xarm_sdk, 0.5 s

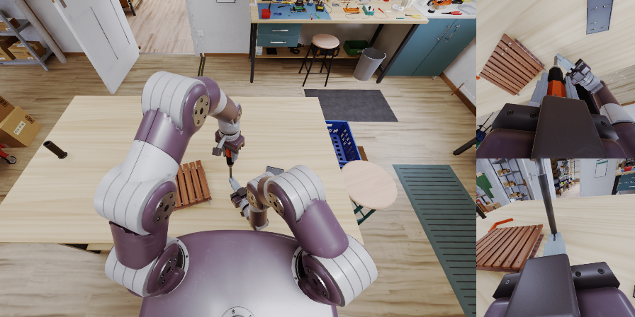R 439 40 880, 85 50 -12, 51 -86 0, 2. L 453 42 1064, -2 1 -100, -57 -82 0, 31. Base. Camera 14 2 1707, 55 1 -83, 2 -100 0
right.set_servo_cartesian([439.1, 39.7, 880.1, -179.1, -83.1, 29.7])
right.set_gripper_position(15)
left.set_servo_cartesian([453.0, 42.4, 1063.6, -180.0, 1.1, -34.5])
left.set_gripper_position(278)
base.move(0.0, 0.0, 0.0)

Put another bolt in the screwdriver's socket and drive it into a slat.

right.set_servo_cartesian([439.2, 39.9, 880.6, -179.3, -83.3, 29.9])
right.set_gripper_position(0)
left.set_servo_cartesian([452.4, 42.8, 1063.4, -179.8, 0.8, -25.8])
left.set_gripper_position(0)
base.move(0.0, -0.1, 0.0)
